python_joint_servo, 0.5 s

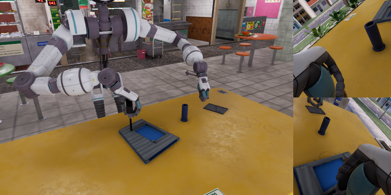R joints 62 43 -62 119 53 -64 11, 567 -26 902, -3 -1 -100, 57 82 -3, 24, tips 20 30 152, 34 72 153, 8 76 153. L joints -14 71 9 108 68 -31 -3, 530 531 831, 9 -2 -100, -95 29 -9, 0, tips 25 -50 132, 28 -66 134, 9 -55 81. Torso joints 519. Base. Camera 1529 -368 1458, -83 38 -42, 43 90 -3
right.servo_j([1.076, 0.753, -1.089, 2.073, 0.929, -1.115, 0.196])
right.gripper.move(0.024)
right.move_thumb(0.020, 0.030, 0.152)
right.move_index(0.034, 0.072, 0.153)
right.move_middle(0.008, 0.076, 0.153)
left.servo_j([-0.242, 1.237, 0.150, 1.885, 1.189, -0.540, -0.057])
left.gripper.move(0.000)
left.move_thumb(0.025, -0.050, 0.132)
left.move_index(0.028, -0.066, 0.134)
left.move_middle(0.009, -0.055, 0.081)
torso.move(0.519)
base.move(0.000, 0.000, 0.000)

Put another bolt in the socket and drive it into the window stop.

right.servo_j([1.065, 0.754, -1.092, 2.065, 0.927, -1.099, 0.189])
right.gripper.move(0.009)
right.move_thumb(0.025, 0.061, 0.143)
right.move_index(0.032, 0.060, 0.149)
right.move_middle(0.008, 0.061, 0.147)
left.servo_j([-0.249, 1.303, 0.155, 1.892, 1.667, -0.565, -0.698])
left.move_thumb(0.025, -0.052, 0.131)
